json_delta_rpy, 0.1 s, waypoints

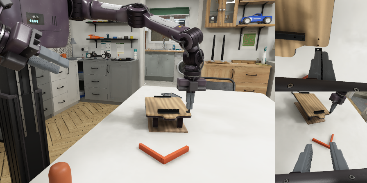R 442 -180 336, 21 86 -47, 91 0 42, 32. L 627 311 127, 0 0 -100, 86 51 0, 1. Base. Camera 859 -492 395, -51 83 -25, 85 52 1

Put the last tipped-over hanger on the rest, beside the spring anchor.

{"right": {"position": {"x": -0.2, "y": 0.8, "z": 0.4}, "rotation": {"roll": 0.0, "pitch": 0.1, "yaw": -0.1}}, "left": {"position": {"x": -4.6, "y": 7.9, "z": -5.9}, "grip": 0.00}, "base": {"forward": 0.1, "left": -0.6, "turn_left": 0.0}}
